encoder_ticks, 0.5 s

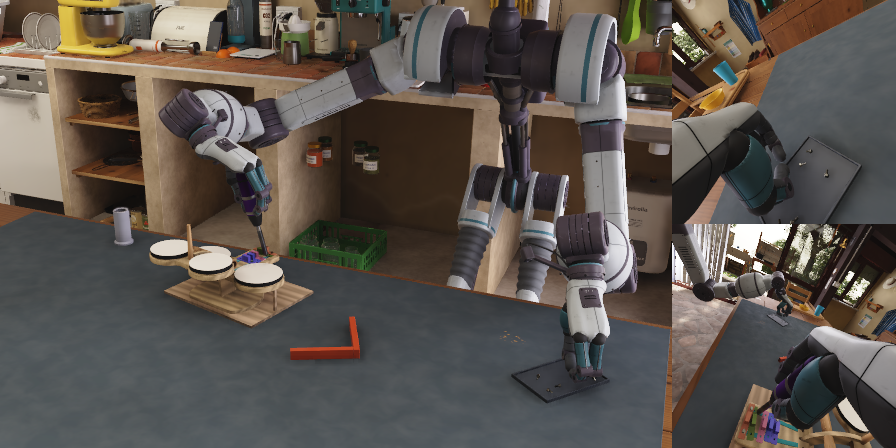R joints 57 60 -14 95 109 -89 -52, 639 -401 952, -10 23 -97, 28 94 19, 24, tips 21 35 153, 33 78 154, 9 82 154. L joints 46 13 0 108 -3 -90 28, 753 330 789, 4 -2 -100, -88 -47 -3, 0, tips 24 -45 133, 27 -72 135, 8 -54 93. Torso joints 419. Base. Camera 2017 472 1547, -84 -41 -37, -44 90 0
2702,2726,1887,3124,3290,1037,1456,24,21,35,153,33,78,154,9,82,154,2570,2196,2049,3273,2009,1026,2366,0,24,-45,133,27,-72,135,8,-54,93,419,0,0,2048

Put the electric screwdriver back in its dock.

2691,2704,1917,3124,3270,1015,1462,10,23,58,146,32,69,151,8,68,149,2569,2196,2049,3273,2009,1027,2366,0,24,-45,133,27,-71,135,9,-55,93,420,0,0,2048
